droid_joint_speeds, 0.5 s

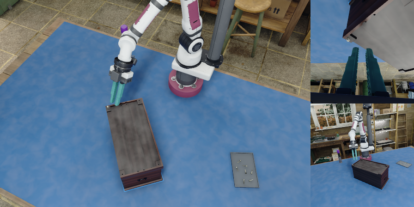R joints 36 5 129 32 27 -67, 351 -177 203, 51 -6 -86, 15 99 3, 13. Camera 835 221 1068, -51 -24 -82, -42 91 0

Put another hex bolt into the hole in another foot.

[-0.75, -0.14, 0.11, -0.84, 0.01, 1.17, 0.84]
